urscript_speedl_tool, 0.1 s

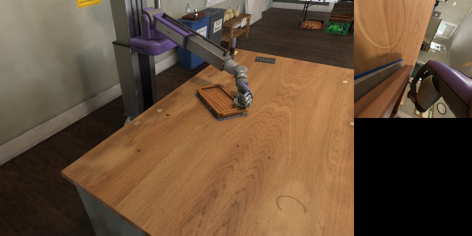R 299 646 1003, -64 40 -65, 71 0 -70, 0, tips 18 43 103, 20 54 103, 7 34 79, -8 29 71, -18 31 64. Base. Camera 698, -1 58 82, 100 2 0

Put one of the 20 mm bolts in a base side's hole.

speedl(in_tool([0.007, 0.002, 0.002, 0.00, 0.00, 0.00]), a=5)
rq_move(255)
set_thumb([0.000, 0.000, 0.000])
set_index([0.000, 0.000, 0.000])
set_middle([0.000, 0.000, 0.000])
set_ring([0.000, 0.000, 0.000])
set_little([0.000, 0.000, 0.000])
set_base([0.000, 0.000, 0.00])
